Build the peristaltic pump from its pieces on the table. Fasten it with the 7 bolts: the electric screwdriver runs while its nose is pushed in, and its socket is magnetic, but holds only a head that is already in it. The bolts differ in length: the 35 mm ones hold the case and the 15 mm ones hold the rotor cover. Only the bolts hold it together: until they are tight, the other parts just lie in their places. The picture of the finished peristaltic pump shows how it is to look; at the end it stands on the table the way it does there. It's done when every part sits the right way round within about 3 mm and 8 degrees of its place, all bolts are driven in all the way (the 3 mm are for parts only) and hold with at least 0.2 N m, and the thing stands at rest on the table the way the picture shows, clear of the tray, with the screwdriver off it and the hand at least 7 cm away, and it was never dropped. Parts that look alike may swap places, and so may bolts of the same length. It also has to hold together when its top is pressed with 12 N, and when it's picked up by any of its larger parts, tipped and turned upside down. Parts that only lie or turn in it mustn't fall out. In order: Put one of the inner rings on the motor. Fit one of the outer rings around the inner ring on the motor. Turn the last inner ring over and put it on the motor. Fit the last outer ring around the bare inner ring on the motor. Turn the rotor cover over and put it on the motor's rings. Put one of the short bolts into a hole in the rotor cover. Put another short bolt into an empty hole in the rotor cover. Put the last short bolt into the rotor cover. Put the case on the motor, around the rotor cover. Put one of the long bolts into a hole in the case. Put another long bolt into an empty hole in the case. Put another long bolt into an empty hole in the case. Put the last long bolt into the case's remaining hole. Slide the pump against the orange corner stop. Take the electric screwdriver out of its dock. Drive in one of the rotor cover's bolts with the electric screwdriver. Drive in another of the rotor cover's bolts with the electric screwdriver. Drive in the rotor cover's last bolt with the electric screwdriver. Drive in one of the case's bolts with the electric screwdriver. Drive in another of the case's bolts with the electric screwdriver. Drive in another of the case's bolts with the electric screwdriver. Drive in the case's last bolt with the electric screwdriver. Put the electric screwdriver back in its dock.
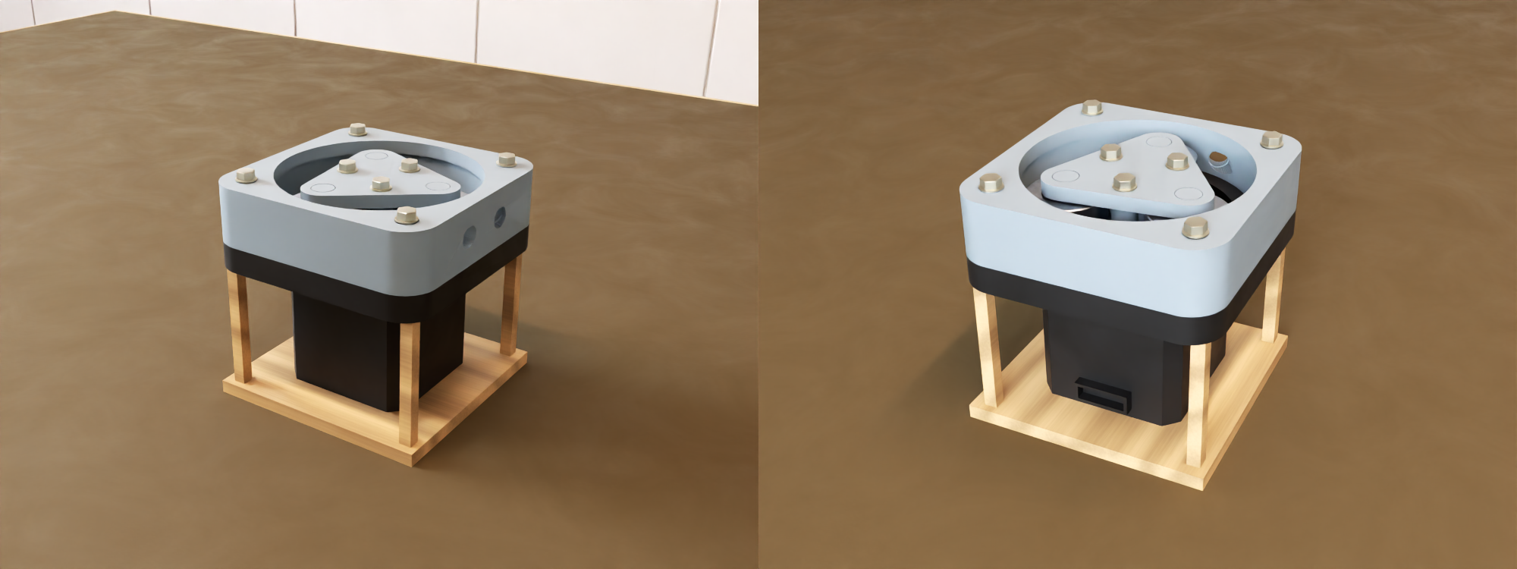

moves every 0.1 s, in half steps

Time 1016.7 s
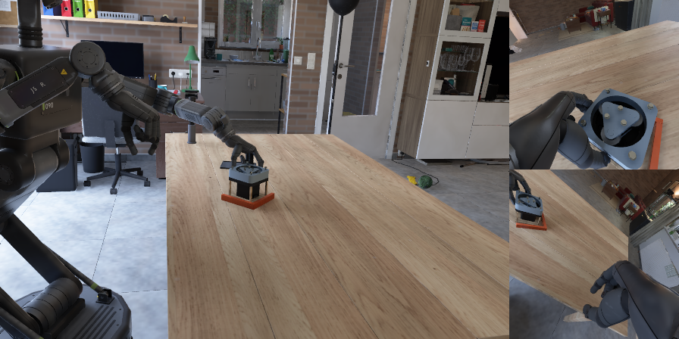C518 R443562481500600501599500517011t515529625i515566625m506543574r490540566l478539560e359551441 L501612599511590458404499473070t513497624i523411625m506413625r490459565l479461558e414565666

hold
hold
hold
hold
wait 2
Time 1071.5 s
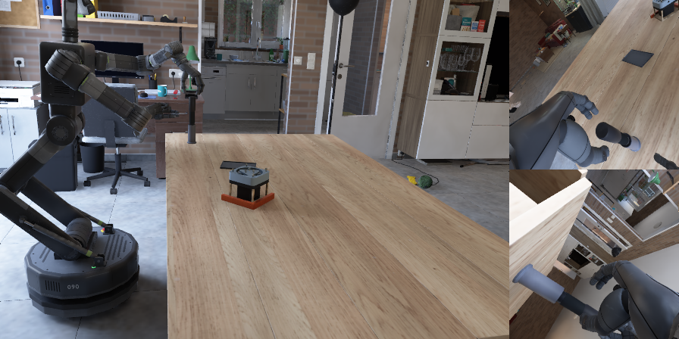C518 R407597766600500494506501600052t515514624i523580625m506580625r490540566l479539560e385583671 L427567765500600499405500530056t515489624i524418626m506418625r490459566l479461559e353543826

R538514497
R531512497
R521508498
R514502497
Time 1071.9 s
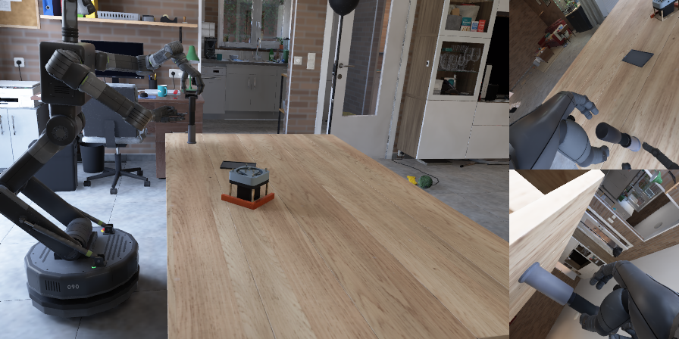C518 R414600765600500495505500600052t515514624i523580625m506580625r490540566l479539560e386581670 L427567765500600499405500530056t515489624i524418626m506418625r490459566l479461559e353543827

hold
hold
hold
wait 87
R501498498501500498500 L499502497
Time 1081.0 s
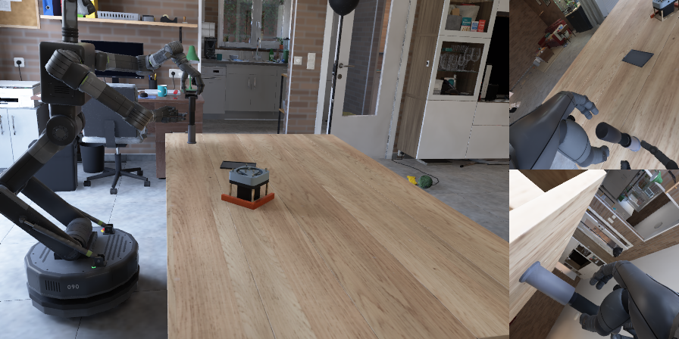C518 R415600765600500495505500600052t515514624i523580625m506580625r490540566l479539560e386581670 L427567765500600499405500530056t515489624i524418626m506418625r490459566l479461559e353543827

R506500499 L501508496
R511500498 L502516497502502501500
R517500497 L502522497
R518500498 L499528497
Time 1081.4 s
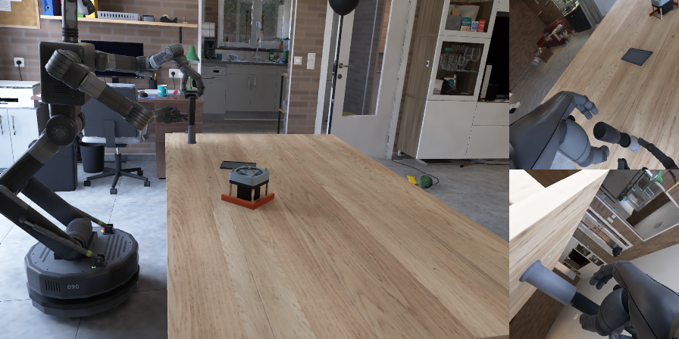C518 R417600765600499495505500600052t515514624i523580625m506580625r490540566l479539560e387581669 L428570765499600499405500531056t515489624i524418626m506418625r490459566l479461559e353544826

R518500498 L498530496
R517498497 L499528497
R517496497 L499528497
R517498497e508490498 L499528497
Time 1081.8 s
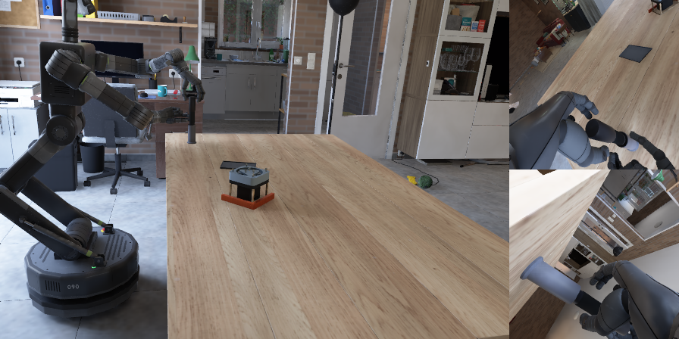C518 R421600765600499495505500600052t515514624i523580625m506580625r490540566l479539560e387580669 L428576765499600499405500531056t515489624i524418626m506418625r490459566l479461559e352548826

R518498495 L498526496
R518498495 L498520496
R515496496 L499510497
R509498497 L499504497501500498500
